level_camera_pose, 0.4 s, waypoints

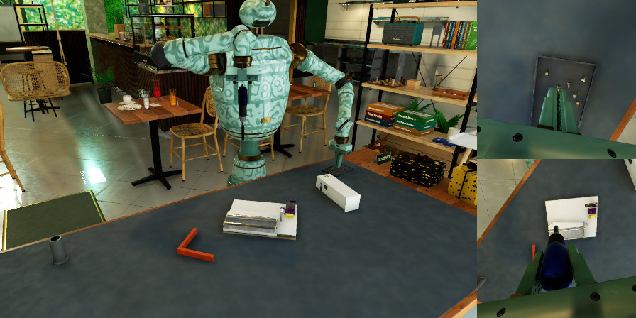R 14 279 1205, 1 100 -1, 100 -1 -4, 35. L 506 700 1582, -3 100 -2, -57 0 82, 2. Base. Camera 1505, 0 39 92, 100 0 0
R504570551501600499600499496035 L627675646497600498443500582002 B500500500

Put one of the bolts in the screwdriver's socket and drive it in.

R521584566509599505595493470024 L608671632458587474445498583005
